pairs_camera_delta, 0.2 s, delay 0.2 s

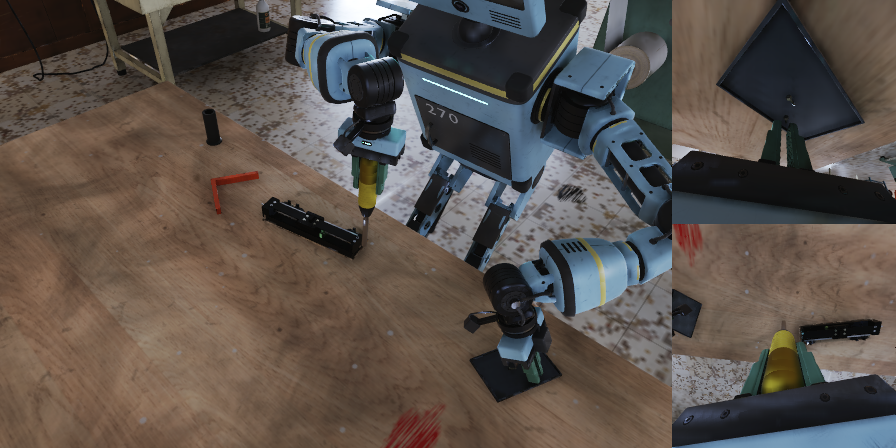R 62 -76 949, -1 73 68, -91 -28 29, 35. L 377 282 952, 39 82 42, 54 -58 61, 9. Base. Camera 879, 1 -73 -68

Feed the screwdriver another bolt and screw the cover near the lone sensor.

R: position x=+0 y=-1 z=-1 grip=-9 | L: position x=+1 y=+4 z=+4 rotation rx=+0.0 ry=+0.1 rz=+0.1 grip=+1 | base forward=+0 left=+0 turn_left=+0.0
